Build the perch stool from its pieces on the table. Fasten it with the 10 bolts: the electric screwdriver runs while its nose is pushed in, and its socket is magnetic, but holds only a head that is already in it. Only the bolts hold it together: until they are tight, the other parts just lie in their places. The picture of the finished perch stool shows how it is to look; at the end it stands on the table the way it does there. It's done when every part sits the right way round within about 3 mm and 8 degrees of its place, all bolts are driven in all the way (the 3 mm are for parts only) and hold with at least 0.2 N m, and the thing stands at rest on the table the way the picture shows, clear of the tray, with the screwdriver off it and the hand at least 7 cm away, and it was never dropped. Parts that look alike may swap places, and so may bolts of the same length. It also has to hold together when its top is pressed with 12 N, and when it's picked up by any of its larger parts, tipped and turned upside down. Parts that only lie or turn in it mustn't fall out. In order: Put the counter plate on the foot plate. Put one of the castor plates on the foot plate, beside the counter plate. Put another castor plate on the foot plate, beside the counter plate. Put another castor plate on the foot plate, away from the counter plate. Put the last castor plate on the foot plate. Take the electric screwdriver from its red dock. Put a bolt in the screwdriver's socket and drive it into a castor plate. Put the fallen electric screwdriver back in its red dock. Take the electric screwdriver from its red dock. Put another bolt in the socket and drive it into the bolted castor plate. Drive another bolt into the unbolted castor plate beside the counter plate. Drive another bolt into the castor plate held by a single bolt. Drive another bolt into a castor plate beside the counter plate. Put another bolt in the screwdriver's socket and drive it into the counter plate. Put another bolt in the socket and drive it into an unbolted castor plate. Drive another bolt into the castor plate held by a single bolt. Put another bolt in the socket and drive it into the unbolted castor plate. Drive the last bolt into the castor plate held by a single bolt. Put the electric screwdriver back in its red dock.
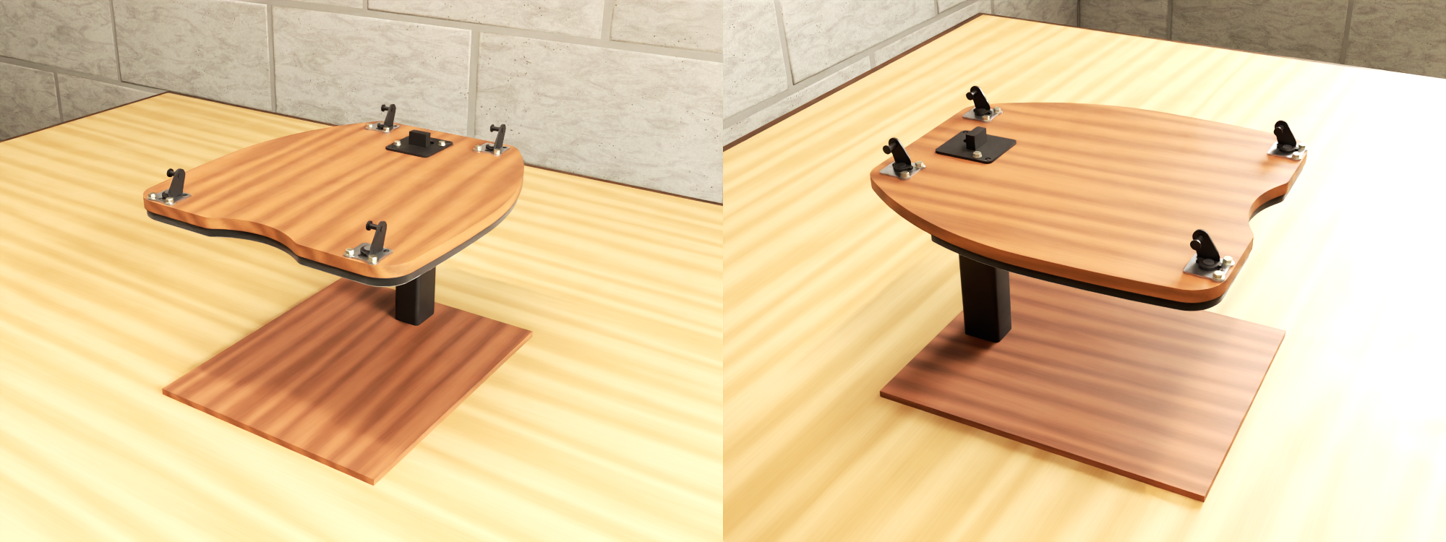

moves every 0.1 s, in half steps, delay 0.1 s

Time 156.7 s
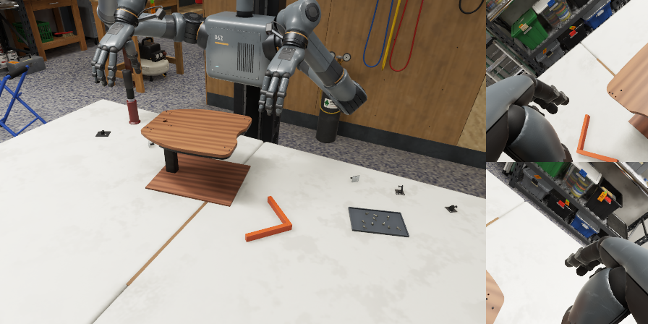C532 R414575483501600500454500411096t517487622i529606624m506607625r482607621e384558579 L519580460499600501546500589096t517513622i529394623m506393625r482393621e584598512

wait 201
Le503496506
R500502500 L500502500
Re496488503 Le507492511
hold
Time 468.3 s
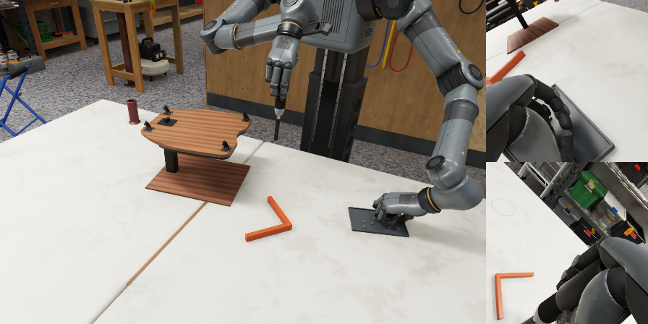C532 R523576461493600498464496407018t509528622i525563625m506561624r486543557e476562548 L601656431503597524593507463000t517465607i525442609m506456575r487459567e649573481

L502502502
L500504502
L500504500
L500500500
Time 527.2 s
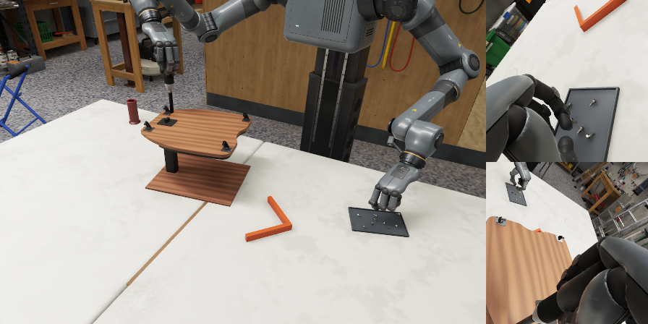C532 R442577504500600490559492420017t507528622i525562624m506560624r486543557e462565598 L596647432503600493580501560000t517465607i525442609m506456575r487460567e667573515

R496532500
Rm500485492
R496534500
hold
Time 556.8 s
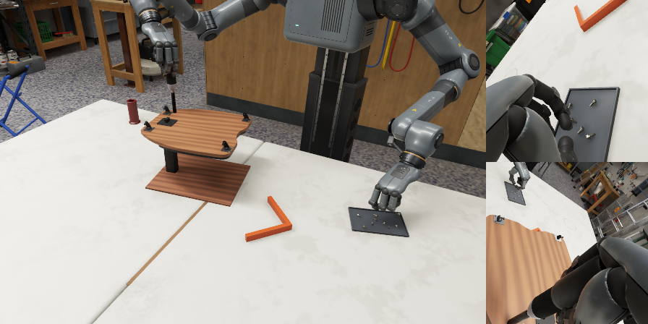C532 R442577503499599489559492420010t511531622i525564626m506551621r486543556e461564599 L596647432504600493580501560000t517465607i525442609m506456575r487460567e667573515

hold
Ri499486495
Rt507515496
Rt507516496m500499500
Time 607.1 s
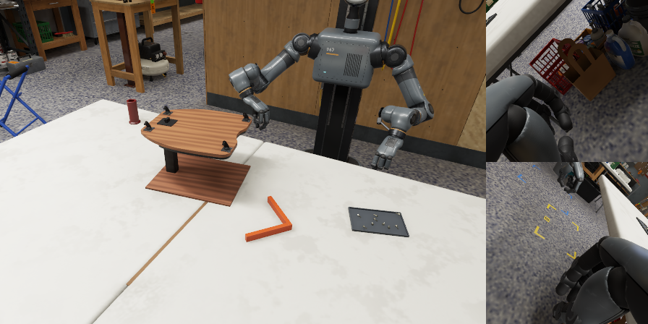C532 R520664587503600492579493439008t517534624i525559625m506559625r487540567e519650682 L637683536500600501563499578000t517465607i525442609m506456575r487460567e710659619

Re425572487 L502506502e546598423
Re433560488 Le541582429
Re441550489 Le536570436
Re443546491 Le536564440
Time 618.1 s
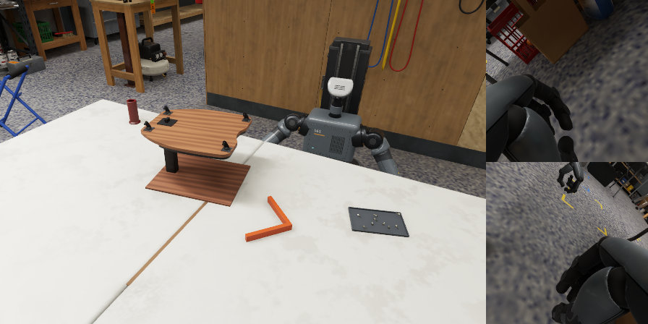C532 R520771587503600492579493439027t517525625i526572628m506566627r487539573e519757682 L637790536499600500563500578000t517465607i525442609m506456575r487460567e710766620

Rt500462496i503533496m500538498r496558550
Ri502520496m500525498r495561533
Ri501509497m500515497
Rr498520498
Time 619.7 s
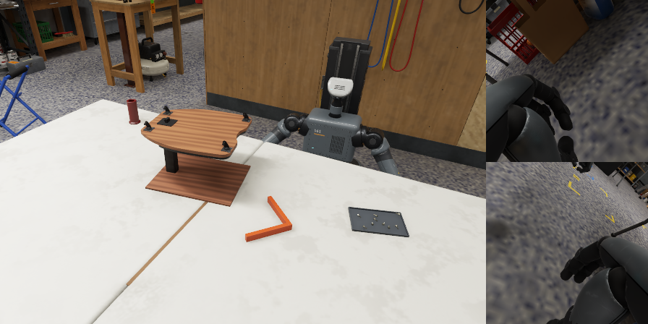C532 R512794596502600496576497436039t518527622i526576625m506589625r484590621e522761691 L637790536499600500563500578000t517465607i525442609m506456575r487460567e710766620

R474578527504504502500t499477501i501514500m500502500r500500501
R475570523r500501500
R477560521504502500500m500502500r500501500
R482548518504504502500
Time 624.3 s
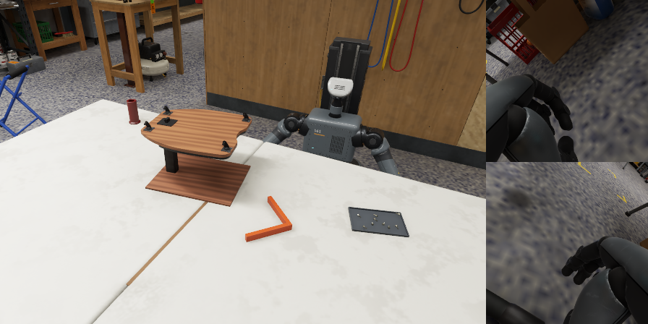C532 R504816604500600501574501432069t517504623i527590625m506590625r483591621e525764695 L637790536499600500563500578000t517465607i525442609m506456575r487460567e710766620

R508538517
R508540519
R508542519
R508544517
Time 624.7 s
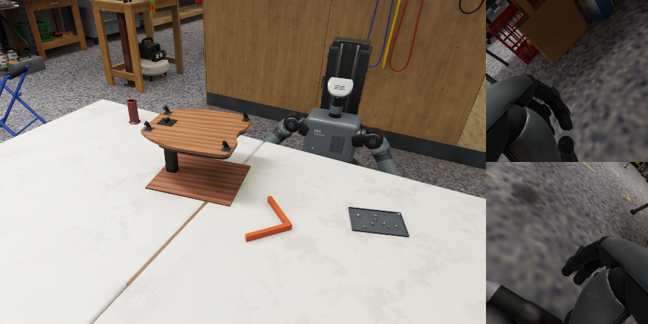C532 R506825608500600501574501432069t517504623i527590625m506590625r483591621e527766698 L637790536499600500563500578000t517465607i525442609m506456575r487460567e710766620

R508546517
R506544513500498500500
R503544508
R501544504
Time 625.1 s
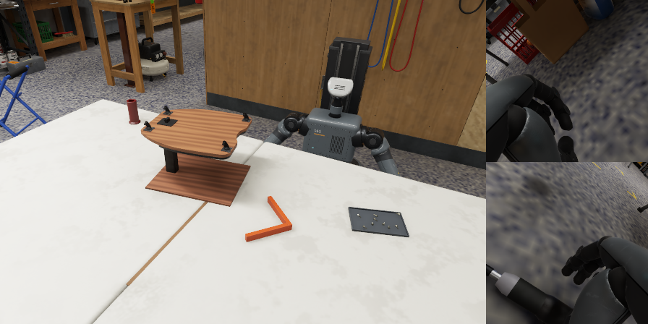C532 R507836611500600501574501433069t517504623i527590625m506590625r483591621e529768699 L637790536499600500563500578000t517465607i525442609m506456575r487460567e710766620

R500538500
R498530498
R500516500
hold
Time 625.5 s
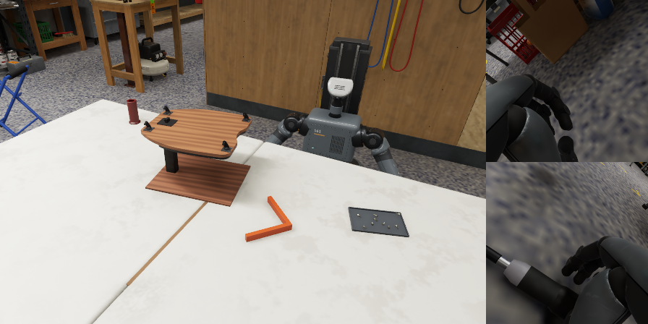C532 R507842611500600501574501433069t517504623i527590625m506590625r483591621e530769696 L637790536499600500563500578000t517465607i525442609m506456575r487460567e710766620

hold
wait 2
Rt500506500i499494500m500495500r500495500
hold
Rt500506500m500495500
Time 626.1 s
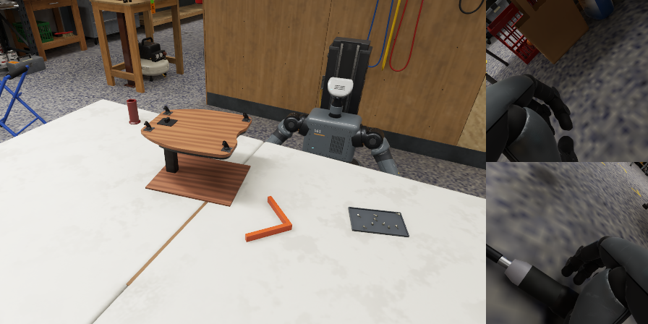C532 R507842611500600501574501433062t517508623i527585625m506587625r484587621e530769696 L637790536499600500563500578000t517465607i525442609m506456575r487460567e710766620

Rt500505500i499495500m500495500r500495500
Rt500504500i500495500m500495500r500495500
Rt500504500i500495500m500495500r500495500
Rt500504500i500495500m500495500r500495500
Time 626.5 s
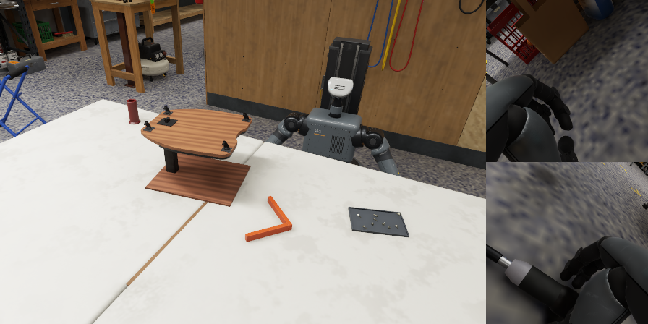C532 R507842611500600501574501433051t517513623i527580625m506581625r484582621e530769696 L637790536499600500563500578000t517465607i525442609m506456575r487460567e710766620

Rt500504500i500495500m500495500r500495500
Rt500504500i500495500m500495500r500495500
Rt500504500i500495500m500495500r500495500
Rt500504500i500495500m500495500r500495500
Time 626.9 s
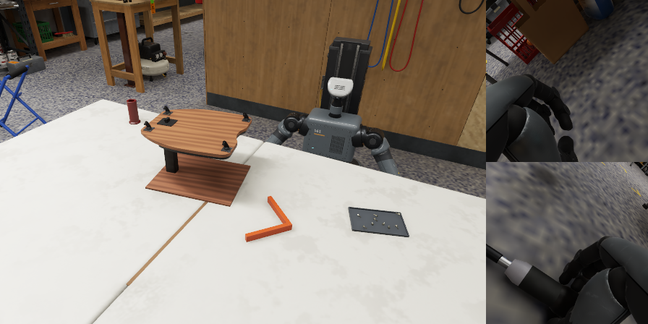C532 R507842611500600501574501433041t517517623i526574625m506575625r485576621e530769696 L637790536499600500563500578000t517465607i525442609m506456575r487460567e710766620

Rt500504500i500495500m500495500r500495500
Rt500504500i500495500m500495500r500495500
Rt500504500i500495500m500495500r500495500
Rt500504500i500495500m500495500r500495500
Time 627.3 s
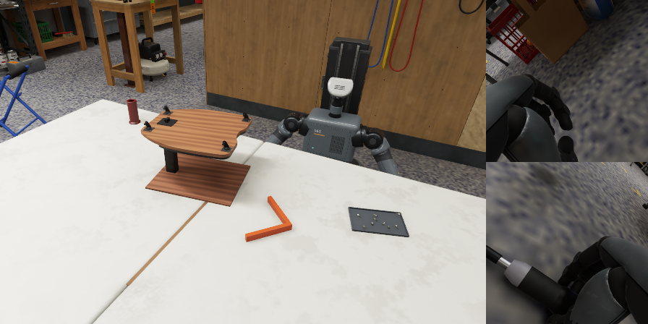C532 R507842611500600501574501433032t517521624i525569625m506570625r485570621e530769696 L637790536499600500563500578000t517465607i525442609m506456575r487460567e710766620

Rt500501500i500499500m500499500r501493500
Rt501515497i499493498m500497499r500498499
Rt502530491i499486495m500493497r500496499
Rt504540485i498480493m500490496r500494498
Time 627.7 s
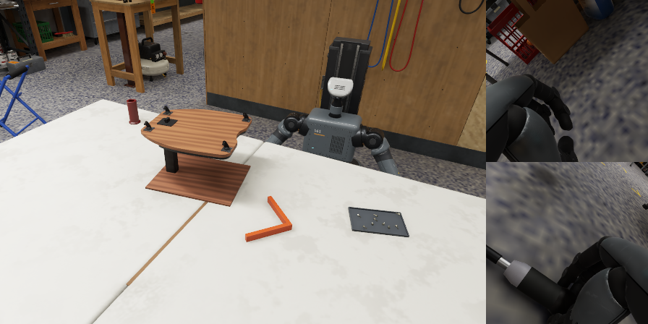C532 R507842611500600501574501433029t517522624i525566624m506568625r486568621e530769696 L637790536499600500563500578000t517465607i525442609m506456575r487460567e710766620

Rt504538485r500495499
Rt504539485i498479493m500488496r500494498
Rt504538485
hold
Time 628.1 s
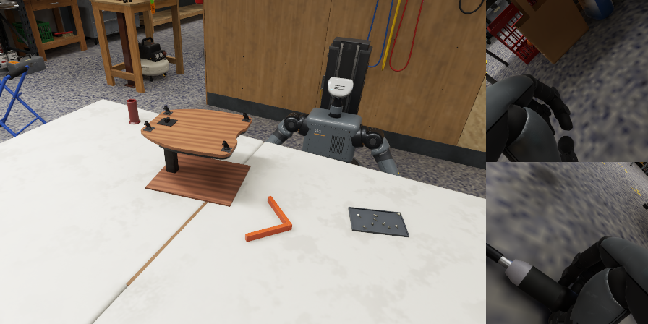C532 R507842612500600501574501433027t517523624i525566624m506567624r486567621e530769697 L637790536499600500563500578000t517465607i525442609m506456575r487460567e710766620

Rm500489496r500495499
hold
R500496500
R500482500
R498466500
R498448500i498479492
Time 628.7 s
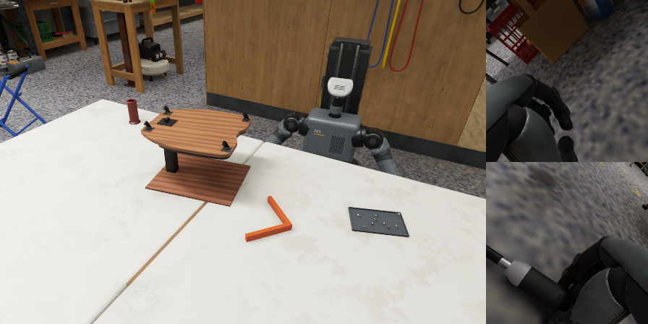C532 R507838611500600501575501433027t517523624i525566625m506567624r486567621e530768698 L637790536499600500563500578000t517465607i525442609m506456575r487460567e710766620

R500438500t505538485
R500432498
R498434498
R500436500
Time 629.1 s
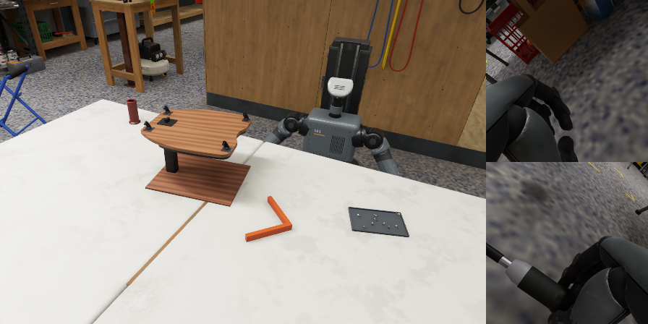C532 R507825611500600501574501433027t518523624i525566625m506567624r486566621e528766702 L637790536499600500563500578000t517465607i525442609m506456575r487460567e710766620

R500436502
R500434500
R500436502e492492503
R500436502
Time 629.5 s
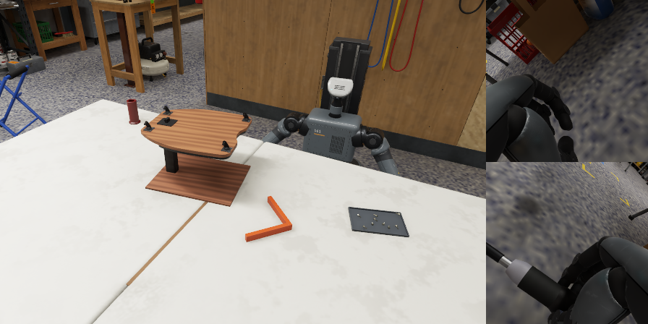C532 R507811612499600501574501433027t518523624i525566625m506567624r486566621e525764704 L637790536499600500563500578000t517465607i525442609m506456575r487460567e710766620

R500436500
R498434498
R498436498t503538484
R498436498
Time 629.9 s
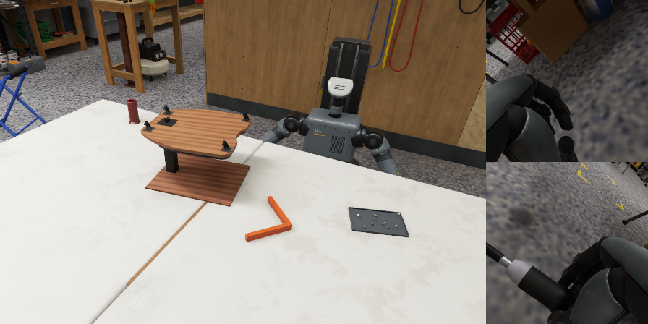C532 R507797612500600501574501433027t518523624i525566625m506567624r486566621e523761704 L637790536499600500563500578000t517465607i525442609m506456575r487460567e710766620

R498438498t503538485
R500436498
R500434498
R500434500
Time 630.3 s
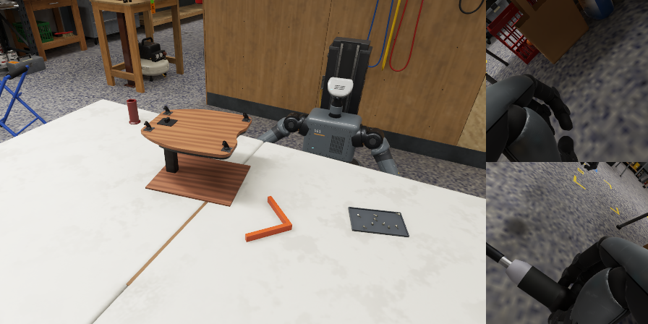C532 R507783611499600501574501433027t518523624i525566625m506567624r486566621e519758703 L637790536499600500563500578000t517465607i525442609m506456575r487460567e710766620

R502436502
R502438502
R500442502
R500452500
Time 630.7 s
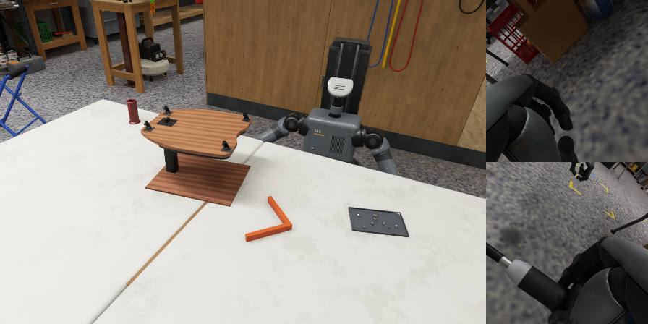C532 R507769612499600501574501433027t518523624i525566625m506567624r486566621e516754701 L637790536499600500563500578000t517465607i525442609m506456575r487460567e710766620

R502462500
R502480502
R500492500
hold
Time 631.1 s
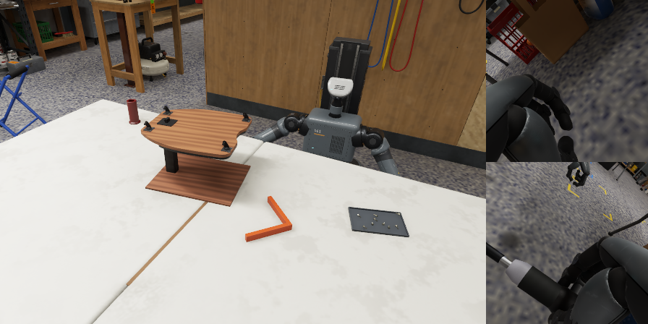C532 R507765612500600501574501433027t518523624i525566625m506567624r486566621e515753700 L637790536499600500563500578000t517465607i525442609m506456575r487460567e710766620

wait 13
Rt502538485
hold
hold
Rt503538485
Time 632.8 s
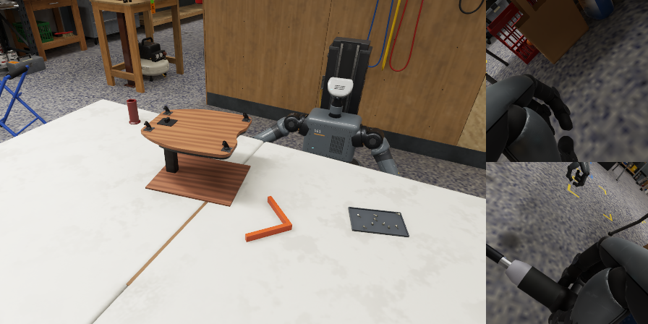C532 R507765612500600501574501433027t517523623i525566625m506567624r486567621e515753700 L637790536499600500563500578000t517465607i525442609m506456575r487460567e710766620

hold
hold
hold
hold
hold
Rt504538485
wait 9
Rm500490497
hold
hold
R500496500m500489496 L500498500
R500492500 L500494500
R500484500 L500486500e500488500
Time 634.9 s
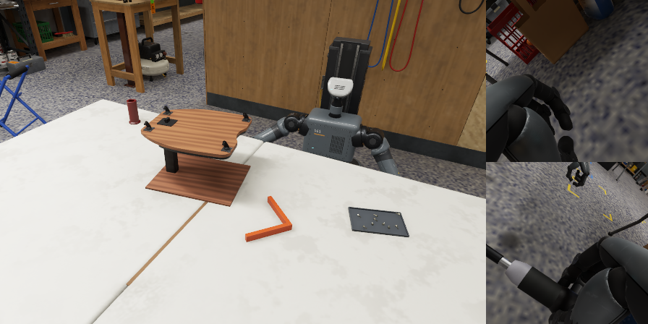C532 R507764612500600501574501433027t517523623i525566625m506567625r486567621e515752700 L637789536499600500563500578000t517465607i525442609m506456575r487460567e710766620

R500478500 L500480500e500478502
R500472500 L500474500e500472502
R500470500e502472496 L500472502e500470502
R500462500e502466496 L500464500e500464500
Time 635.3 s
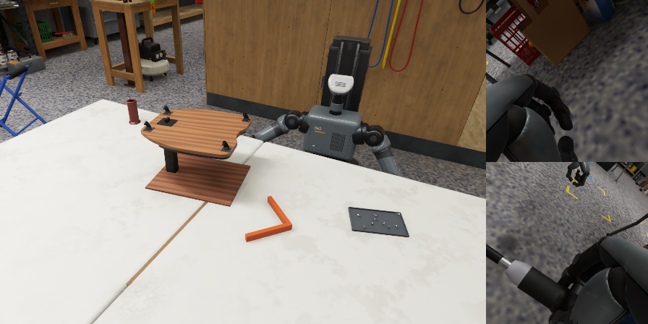C532 R507759612500600501574501433027t517523623i525566625m506567625r486567621e515747700 L637783536499600500563500578000t517465607i525442609m506456575r487460567e710760620

R500454500e500458498 L500456500e500456500
R500448502e500450500 L500450500e500450500
R500444502e500446500 L500446500e500446502
R502440500e502440500 L500442500e498440502
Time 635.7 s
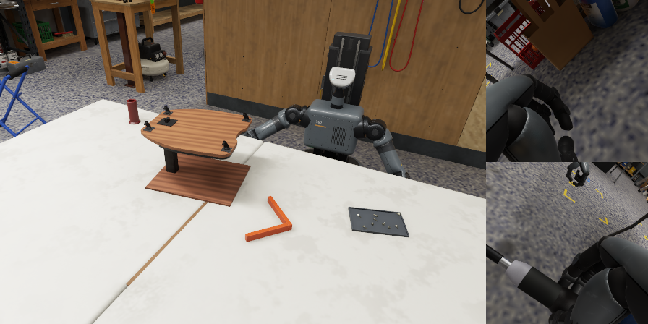C532 R507748612500600501574501433027t517523623i525566625m506567625r486567621e515737699 L637773536499600500563500578000t517465607i525442609m506456575r487460567e710750619

R502436500e504434499 L500438500e498432504
R500434500e506428499 L500434500e495424507
R500430500e510422499 L500430500e493416511
R500426500e516416498 L500426500e490408515
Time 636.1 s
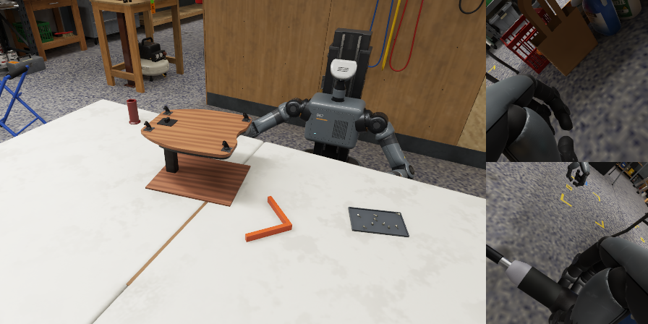C532 R507733612500600501574501433027t517523623i525566625m506567625r486567621e513724700 L637758536499600500563500578000t517465607i525442609m506456575r487460567e711738617

R500422500e520410499 L500426500e485400520
R500420500e527406497 L500424500e481394526
R500422500t505538485e535404496 L500424498e476386531
R500422500e541400497 L500422498e471380539
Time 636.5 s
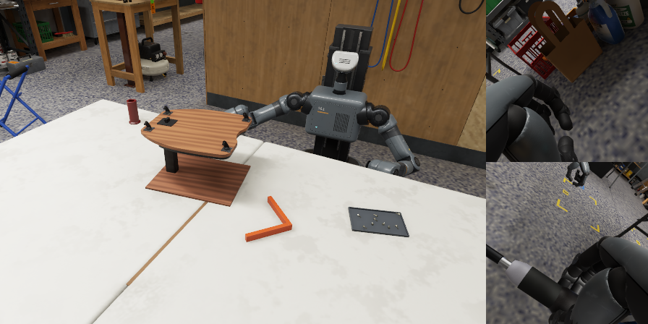C532 R507716612499600501574501433027t517523623i525566625m506567625r486567621e509708700 L637741536499600500563501578000t517465607i525442609m506456575r487460567e714724614

R500422500r500496499e547396496 L500422500e466374546
R500422500r500496499e553396495 L500424500e461368554
R500422500r500496499e559396493 L498424500e456366559
R500424500r500496499e565398492 L500424500e451364567
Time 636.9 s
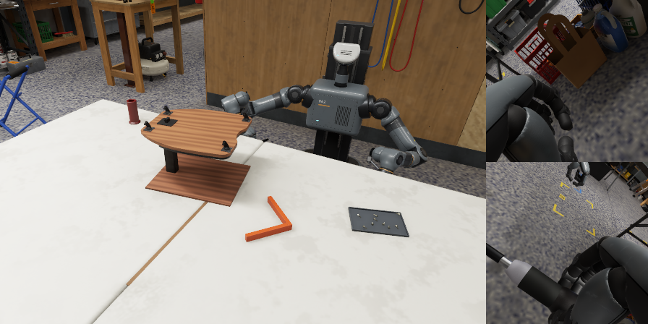C532 R507699612499600501574501433027t518523623i525566625m506567625r486567621e506691701 L637724536499600500563501578000t517465607i525442609m506456575r487460567e716709611

R500426502r500496499e572400491 L500428500e446362574
R500430502r500496499e576402491 L498432498e440364579
R502434500t504538485r500496499e580404490 L498436498e435366585
R500438500r500496499e582408488 L500438500e432368590
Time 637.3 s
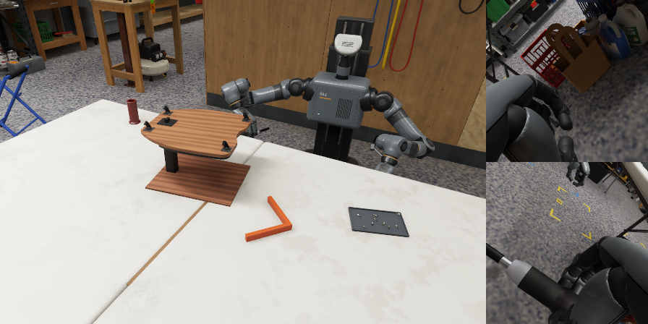C532 R507684612500600501574501433027t518523623i525566625m506567625r486567621e504676701 L637709536499600500563501578000t517465607i525442609m506456575r487460567e718695608

R500442500r500496499e586414487 L500444500e430372594
R500446500r500496499e586418487 L500446500e428374596
R502454502r500496499e588424487 L500452500e425380598
R502458502r500496499e590430487 L500458498e423386599
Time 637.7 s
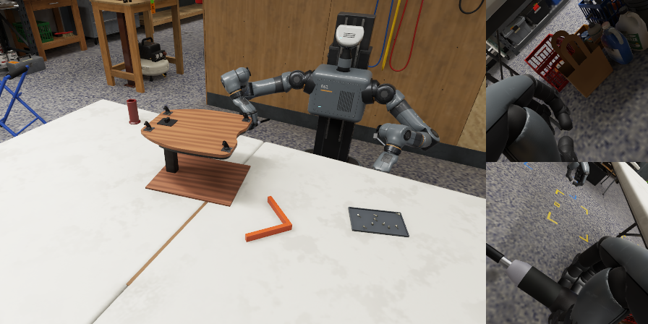C532 R507672612500600501574501433027t518523623i525566625m506567625r486567621e504665701 L637697536499600500563501578000t517465607i525442609m506456575r487460567e719683607

R500464500r500496499e588436487 L498466498e423394599
R500468500r500496499e588440487 L498470498e425398598
R500476502r500496499e586448487 L500478500e428406596
R502482500r500496499e584454488 L500484500e430414592
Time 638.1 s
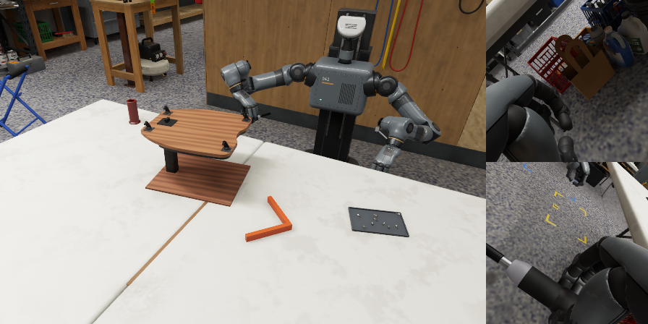C532 R507666612500600501574501433027t517523623i525566625m506567625r486567621e505658701 L637691536499600500563501578000t517465607i525442609m506456575r487460567e718676609

R502488500r500496499e580460488 L498490500e435420587
Rr500496499e576466489 Le440428579
Rr500496499e568468490 Le447436572
Rr500496499e561470494 Le456440563
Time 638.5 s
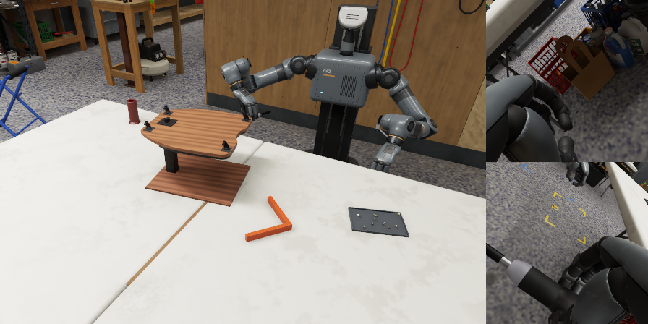C532 R507665612500600501574501433027t518523623i525566625m506567625r486567621e509657700 L637690536499600500563500578000t517465607i525442609m506456575r487460567e714673613

Rt503538485r500496499e551472494 Le463446554
Rr500496499e549474494 Le466450550
Rr500496499e549472492 Le464448548
Rr500496499
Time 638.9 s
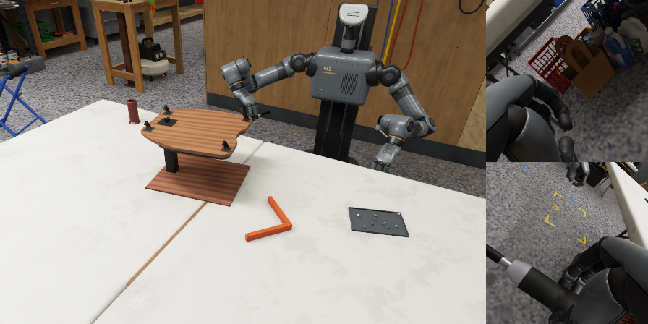C532 R507665612500600501574501433027t517523623i525566625m506567625r486567621e510657700 L637690536499600500563500578000t517465607i525442609m506456575r487460567e713673614

Rr500496499
Rr500496499
Rr500496499
Rr500496499
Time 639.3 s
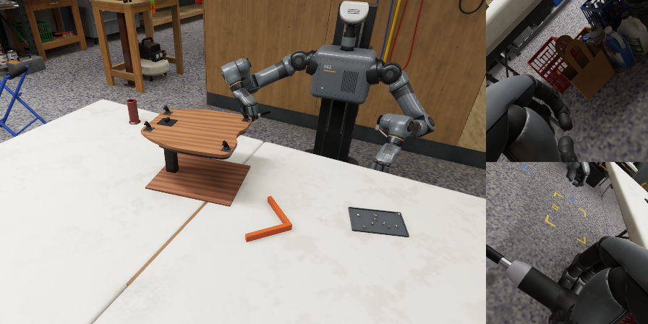C532 R507665612500600501574501433027t517523623i525566625m506567625r486567621e510656700 L637690536499600501563500578000t517465607i525442609m506456575r487460567e713672615

R500496500r500496499
Rt504538485r500496499
Rr500496499
Rr500496499
Rr500496499
Rr500496499
Rr500496499
Rr500496499
Rr500496499
Rr500496499
Rr500496499
R500494500r500496499 L502496500
R500488500r500496499 L502490500
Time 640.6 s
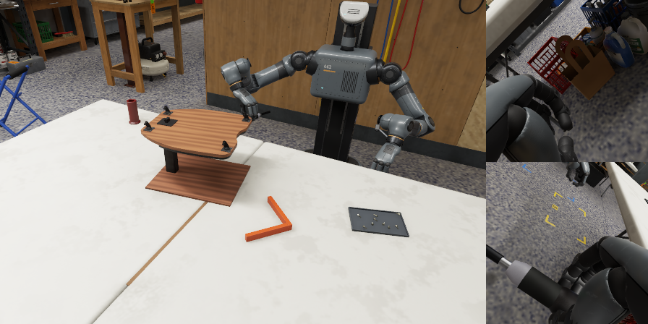C532 R507665612500600501574501433027t517523623i525566625m506567625r486567621e510656700 L637689536499600500563500578000t517465607i525442609m506456575r487460567e713672615

R500480500r500496499e500482500 L500482500e500482500
R502474500r500496499e502472502 L500476500e500470502
R502468502r500496499e502466502 L500470500e500466502
R500464502r500496499e500464500 L500466502e500466502
